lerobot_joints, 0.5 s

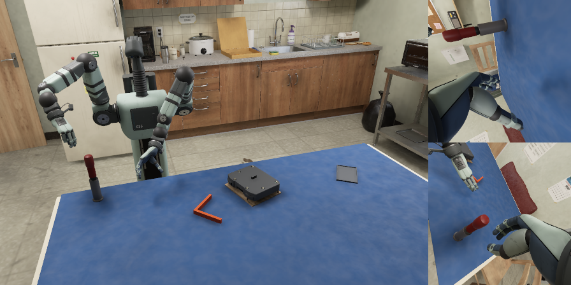R joints 168 -1 -51 111 -61 -34 -32, 416 -330 1038, 1 1 -100, 86 50 1, 18, tips 13 24 105, 20 55 105, 5 54 106, -8 34 56. L joints 141 2 36 122 8 35 -82, 512 -20 887, 76 14 -63, -18 98 0, 81, tips 13 10 103, 18 -89 104, 3 -90 106, -11 -90 102. Torso joints 601. Base. Camera 1730 -29 1615, -87 22 -44, 26 97 -3
{"right_j1.pos": 168.4, "right_j2.pos": -0.7, "right_j3.pos": -51.1, "right_j4.pos": 111.1, "right_j5.pos": -60.6, "right_j6.pos": -34.1, "right_j7.pos": -32.0, "right_grip.pos": 23, "right_thumb_x.pos": 12.7, "right_thumb_y.pos": 23.7, "right_thumb_z.pos": 104.6, "right_index_x.pos": 20.2, "right_index_y.pos": 54.8, "right_index_z.pos": 105.2, "right_middle_x.pos": 5.4, "right_middle_y.pos": 54.4, "right_middle_z.pos": 105.7, "right_ring_x.pos": -8.4, "right_ring_y.pos": 33.7, "right_ring_z.pos": 55.6, "left_j1.pos": 140.6, "left_j2.pos": 1.7, "left_j3.pos": 35.7, "left_j4.pos": 121.9, "left_j5.pos": 8.5, "left_j6.pos": 34.7, "left_j7.pos": -81.6, "left_grip.pos": 100, "left_thumb_x.pos": 13.0, "left_thumb_y.pos": 10.5, "left_thumb_z.pos": 103.2, "left_index_x.pos": 17.6, "left_index_y.pos": -88.8, "left_index_z.pos": 104.1, "left_middle_x.pos": 3.2, "left_middle_y.pos": -89.8, "left_middle_z.pos": 105.6, "left_ring_x.pos": -10.7, "left_ring_y.pos": -90.0, "left_ring_z.pos": 102.0, "t1.pos": 601.2, "forward.pos": 0.0, "left.pos": 0.0, "turn_left.pos": 0.0}

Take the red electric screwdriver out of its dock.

{"right_j1.pos": 168.5, "right_j2.pos": -1.1, "right_j3.pos": -50.9, "right_j4.pos": 111.3, "right_j5.pos": -60.6, "right_j6.pos": -34.0, "right_j7.pos": -31.8, "right_grip.pos": 23, "right_thumb_x.pos": 12.8, "right_thumb_y.pos": 23.5, "right_thumb_z.pos": 104.6, "right_index_x.pos": 20.5, "right_index_y.pos": 54.9, "right_index_z.pos": 105.4, "right_middle_x.pos": 5.4, "right_middle_y.pos": 55.1, "right_middle_z.pos": 105.5, "right_ring_x.pos": -8.7, "right_ring_y.pos": 33.7, "right_ring_z.pos": 55.9, "left_j1.pos": 140.6, "left_j2.pos": 2.1, "left_j3.pos": 35.5, "left_j4.pos": 122.1, "left_j5.pos": 8.1, "left_j6.pos": 34.8, "left_j7.pos": -82.0, "left_grip.pos": 100, "left_thumb_x.pos": 13.0, "left_thumb_y.pos": 10.5, "left_thumb_z.pos": 103.6, "left_index_x.pos": 17.7, "left_index_y.pos": -88.8, "left_index_z.pos": 104.1, "left_middle_x.pos": 3.9, "left_middle_y.pos": -90.1, "left_middle_z.pos": 105.8, "left_ring_x.pos": -10.8, "left_ring_y.pos": -90.4, "left_ring_z.pos": 102.6, "t1.pos": 601.2, "forward.pos": -11.5, "left.pos": -64.4, "turn_left.pos": 0.0}
